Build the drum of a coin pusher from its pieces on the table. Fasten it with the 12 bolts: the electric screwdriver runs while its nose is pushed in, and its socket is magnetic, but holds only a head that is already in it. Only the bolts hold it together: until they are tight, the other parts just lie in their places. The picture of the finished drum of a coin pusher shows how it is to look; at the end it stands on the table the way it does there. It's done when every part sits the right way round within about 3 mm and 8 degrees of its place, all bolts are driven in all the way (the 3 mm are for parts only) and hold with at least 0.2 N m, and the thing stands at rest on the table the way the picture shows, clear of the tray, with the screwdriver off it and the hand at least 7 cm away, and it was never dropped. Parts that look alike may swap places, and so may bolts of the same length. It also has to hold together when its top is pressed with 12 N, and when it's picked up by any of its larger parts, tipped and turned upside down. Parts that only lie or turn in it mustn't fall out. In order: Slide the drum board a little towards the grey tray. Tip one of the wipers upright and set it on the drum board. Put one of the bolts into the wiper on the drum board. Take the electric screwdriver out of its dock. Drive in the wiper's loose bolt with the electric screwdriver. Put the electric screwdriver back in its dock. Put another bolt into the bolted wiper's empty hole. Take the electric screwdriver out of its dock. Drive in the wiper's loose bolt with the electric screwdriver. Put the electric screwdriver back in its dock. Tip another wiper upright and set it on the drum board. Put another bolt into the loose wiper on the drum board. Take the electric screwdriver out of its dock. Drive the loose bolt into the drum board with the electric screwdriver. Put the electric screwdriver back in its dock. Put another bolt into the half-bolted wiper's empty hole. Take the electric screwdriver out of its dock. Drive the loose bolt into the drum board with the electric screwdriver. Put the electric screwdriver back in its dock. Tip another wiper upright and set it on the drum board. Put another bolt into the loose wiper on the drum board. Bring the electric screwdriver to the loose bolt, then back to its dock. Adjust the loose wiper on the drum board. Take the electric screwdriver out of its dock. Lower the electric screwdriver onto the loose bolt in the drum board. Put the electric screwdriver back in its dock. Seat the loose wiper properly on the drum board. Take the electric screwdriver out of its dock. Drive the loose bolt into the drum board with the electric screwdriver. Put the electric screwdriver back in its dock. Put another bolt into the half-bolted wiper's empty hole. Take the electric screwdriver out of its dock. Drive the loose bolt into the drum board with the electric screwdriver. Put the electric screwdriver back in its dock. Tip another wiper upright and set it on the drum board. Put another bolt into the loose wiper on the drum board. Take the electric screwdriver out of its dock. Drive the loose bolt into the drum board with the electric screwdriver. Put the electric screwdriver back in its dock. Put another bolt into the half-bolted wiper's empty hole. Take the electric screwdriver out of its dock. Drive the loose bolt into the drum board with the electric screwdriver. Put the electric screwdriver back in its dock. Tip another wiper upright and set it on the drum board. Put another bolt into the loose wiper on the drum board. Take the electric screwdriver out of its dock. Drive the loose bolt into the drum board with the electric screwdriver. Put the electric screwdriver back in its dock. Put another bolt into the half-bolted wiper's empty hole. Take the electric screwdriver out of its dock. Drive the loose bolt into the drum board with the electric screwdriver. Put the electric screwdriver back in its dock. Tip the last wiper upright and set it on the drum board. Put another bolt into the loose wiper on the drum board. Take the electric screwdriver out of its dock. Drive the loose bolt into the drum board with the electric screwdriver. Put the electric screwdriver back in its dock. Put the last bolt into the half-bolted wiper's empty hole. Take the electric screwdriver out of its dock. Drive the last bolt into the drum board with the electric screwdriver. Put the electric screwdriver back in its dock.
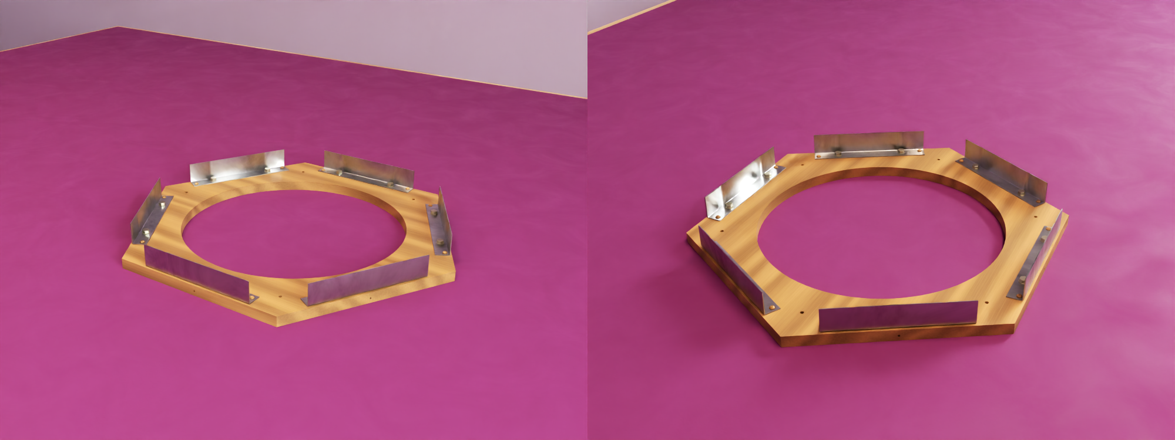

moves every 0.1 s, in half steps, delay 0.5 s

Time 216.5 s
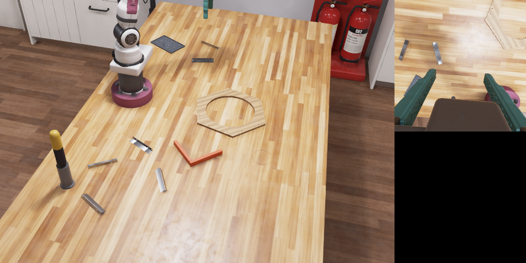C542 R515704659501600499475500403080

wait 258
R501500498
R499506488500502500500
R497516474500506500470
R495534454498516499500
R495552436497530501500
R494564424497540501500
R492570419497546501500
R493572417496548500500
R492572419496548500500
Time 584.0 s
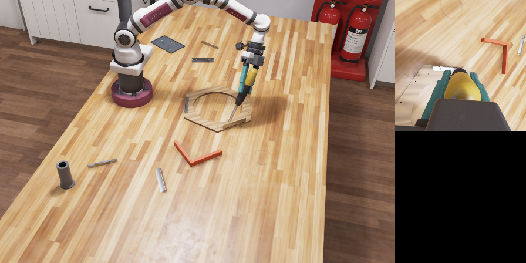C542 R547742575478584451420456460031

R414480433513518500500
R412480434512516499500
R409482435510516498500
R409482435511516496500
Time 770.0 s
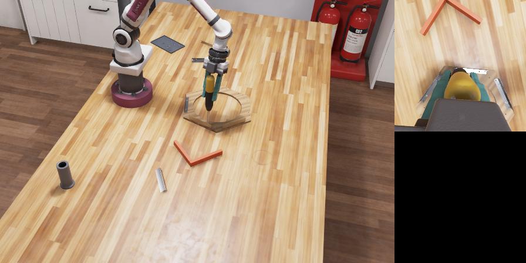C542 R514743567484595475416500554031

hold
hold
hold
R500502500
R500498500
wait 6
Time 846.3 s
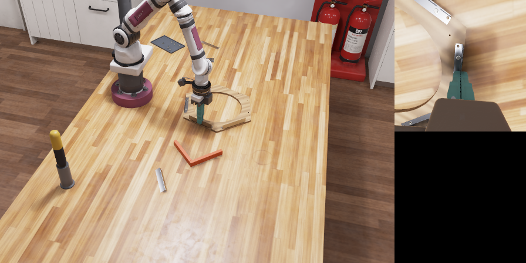C542 R507774570500600500446500416000

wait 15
R500502500500500500514
R500502500500500500512
hold
hold
R500500500500500500518
R500498500
R500496500
R500496500
hold
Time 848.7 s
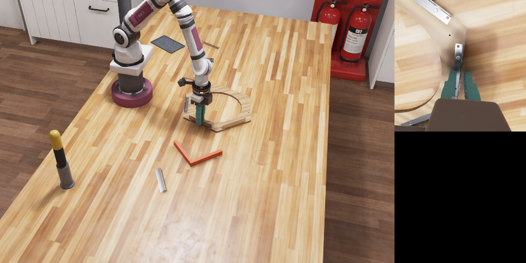C542 R507775570500600500446500416012

R500498500
hold
hold
hold
hold
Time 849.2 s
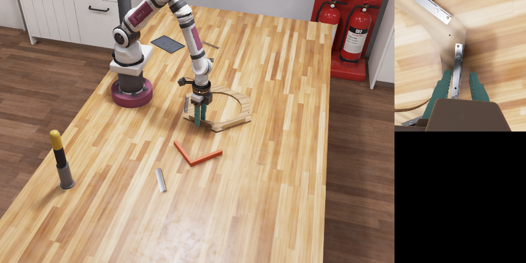C542 R507774570500600500446500416030

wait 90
R500486500
R498468499
R476460489500504500500
R447460473498510499526
R423462457497518496500
R411466449495528496500
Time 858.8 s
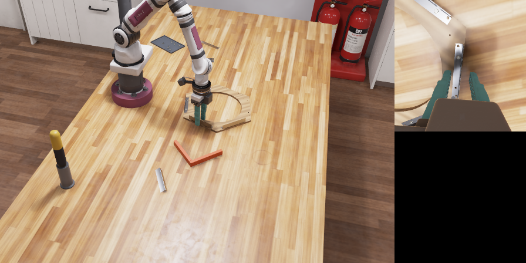C542 R507774570500600500446500416030

R406470447495534497500
R403472448495536497500
R403474448493538497500
R401474447492540498500
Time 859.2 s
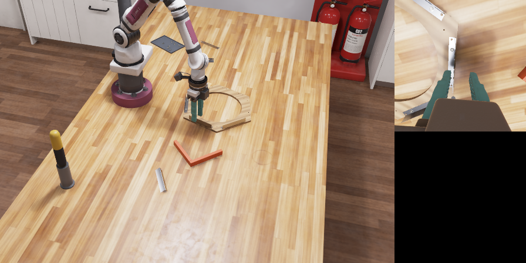C542 R500766566501600499442500419031

R403474448492540498500
R401474447491538500500
R402474445491538500500
R400472444491538500500
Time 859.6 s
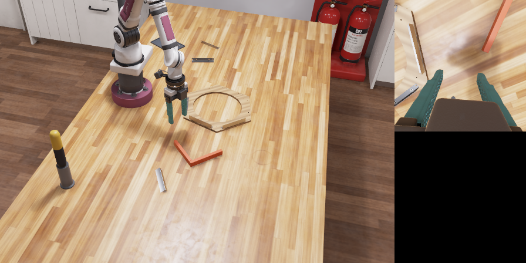C542 R484760557505600496427501432056

R400472444490540502500
R400474444490540502500
R400476444490538502500
R400476446492538503500
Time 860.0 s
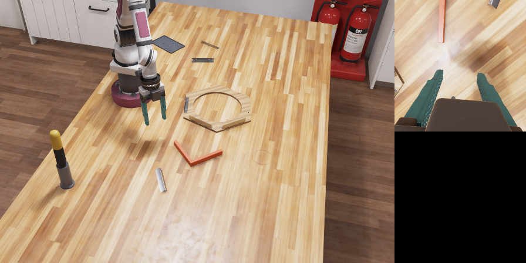C542 R461754545506599489410501457056

R402476445491538505500
R404476446491538505500
R402476445491538505500
R403474443491538505500
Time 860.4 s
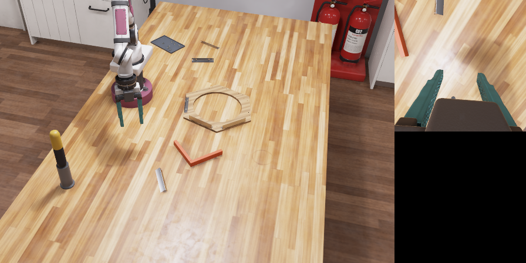C542 R441748534504598482401501483056

R402476440491532505500
R405480439494524504500
R421498427496516505500
R445520414496508503500
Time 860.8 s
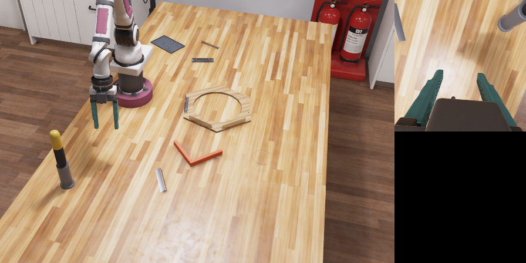C542 R424744524499597477400500506056

R465528415
R475522426
R482512445
R488506464
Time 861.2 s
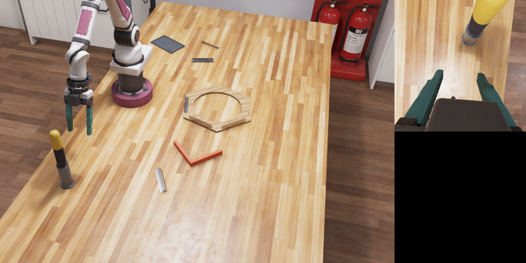C542 R403739511492596474404500529056

R494504480
R498502490
hold
hold
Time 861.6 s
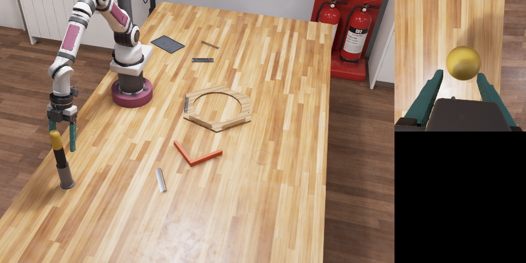C542 R396743496491596474405499531056

hold
hold
R501500498500500500460
R501500498500500500460
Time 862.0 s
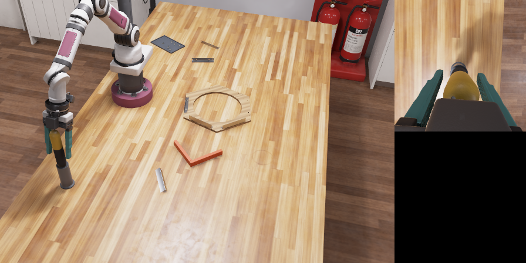C542 R394744492490596473405499531056

R500500500500500500460
R500500500500500500461
hold
hold
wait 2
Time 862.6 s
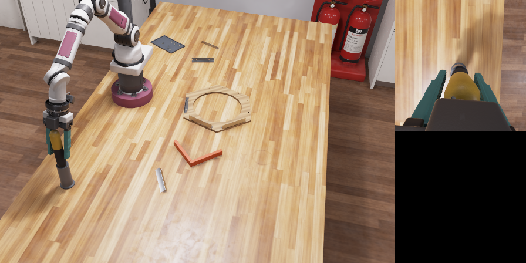C542 R395744492490596473405499531032

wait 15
R500488500
R498470499
R498442499
R500422500
R502420501
R501430498
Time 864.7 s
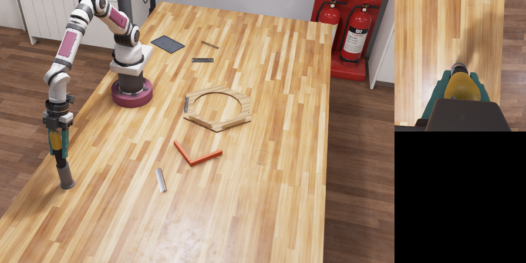C542 R395743492490596473405499531031

R499444497
R500456500
R508470506
R521484512
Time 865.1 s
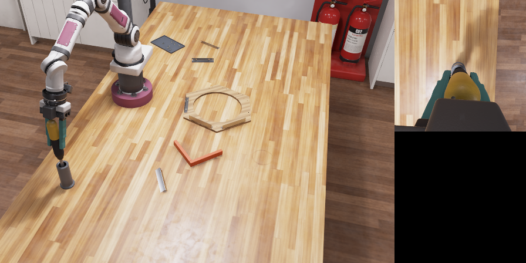C542 R394730492490596473405499531031

R535494523
R547500531504502497500
R561502540504504495500
R575506547507506494500
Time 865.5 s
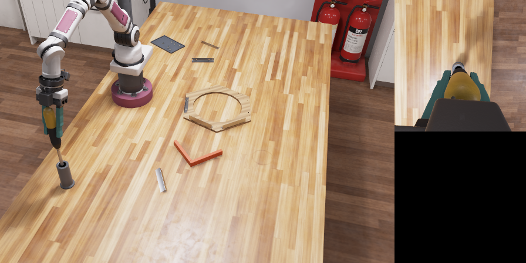C542 R395721492490596473405499532031

R586506552508506493500
R591506556510506494500
R592506559509508495500
R593508560509508495500
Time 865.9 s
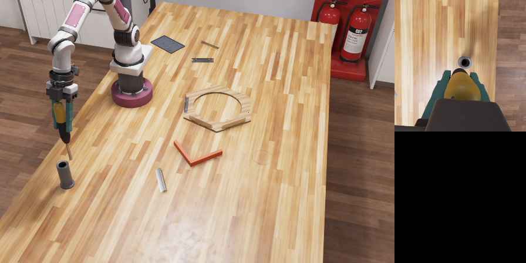C542 R404721498491596474406500533031

R594510558508506497500
R594512558507506499500
R594512558505508498500
R594510558504508500500
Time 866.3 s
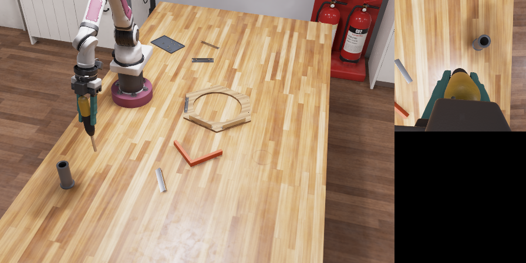C542 R420722508492597478407501537031

R594510558504506500500
R593510560504506502500
R593510560502506501500
R593510561500506500500
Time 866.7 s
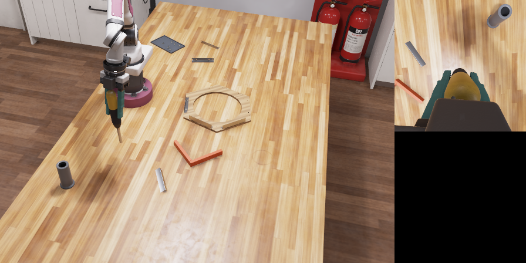C542 R441725521491598482409500542031

R593512561500506500500
R591512561499506502500
R590512562499506502500
R589510564497506501500
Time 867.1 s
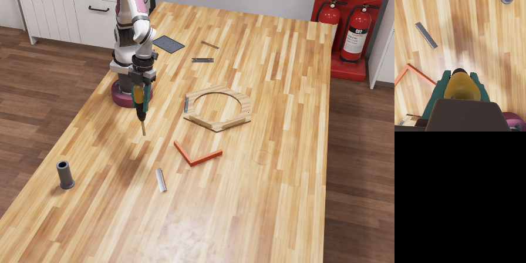C542 R460727533488598484411497546031

R589510564496506500500
R589510564494504499500
R587512563494504499500
R585514563494504499500
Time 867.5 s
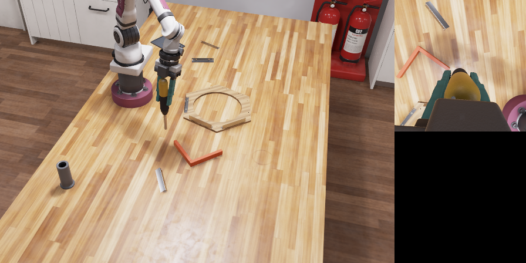C542 R479729545485597482414496550031

R578516559496504498500
R568516552
R547518536501500498500
R526522519
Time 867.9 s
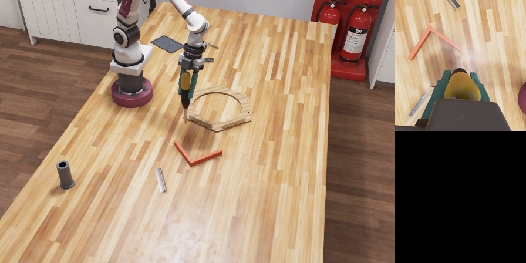C542 R495731556484596478415498553031

R510518507
hold
hold
hold
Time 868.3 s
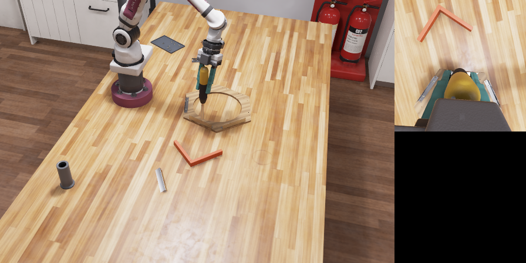C542 R510735568483595475416499555031

hold
hold
hold
hold
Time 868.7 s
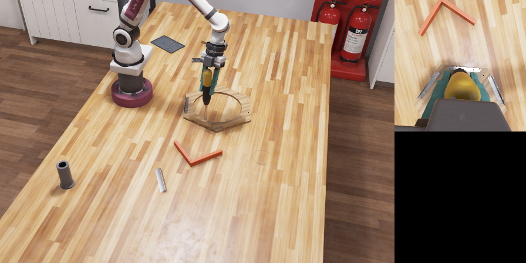C542 R512738569484596476416500555031

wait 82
R503502499
R506510492
R512518484
R510516485
R505508494
hold
hold
hold
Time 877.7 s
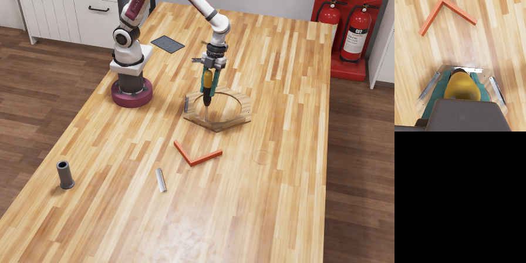C542 R513739568484596476416499555031

hold
hold
hold
hold
hold
